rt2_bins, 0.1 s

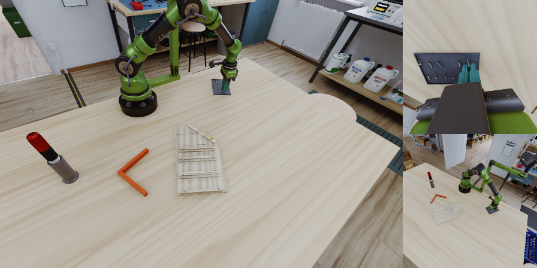R 128 429 28, -1 0 -100, 92 -40 -1, 6. Camera 703 -203 584, -50 44 -74, 59 80 8

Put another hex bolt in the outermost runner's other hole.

0 138 123 135 122 130 135 254
